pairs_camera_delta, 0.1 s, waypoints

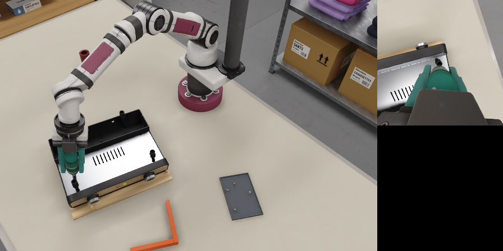R -310 113 947, -17 75 64, -97 -3 -23, 34. Camera 970, 1 -65 -76

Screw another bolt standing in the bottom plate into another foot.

position x=-2 y=-3 z=+0 rotation rx=-1.1 ry=+2.1 rz=+1.2 grip=-34
